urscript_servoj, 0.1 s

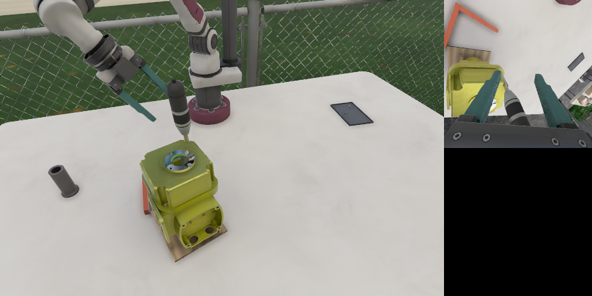R joints 39 31 77 -18 116 -112, 340 -165 263, -6 51 -86, -50 73 47, 58. Camera 866 -125 561, -74 15 -65, 22 97 -4
servoj([0.6832, 0.5458, 1.3462, -0.3134, 2.0245, -1.9494])
rq_move(70)

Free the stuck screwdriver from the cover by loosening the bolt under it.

servoj([0.6059, 0.5154, 1.3125, -0.4106, 1.9308, -2.0587])
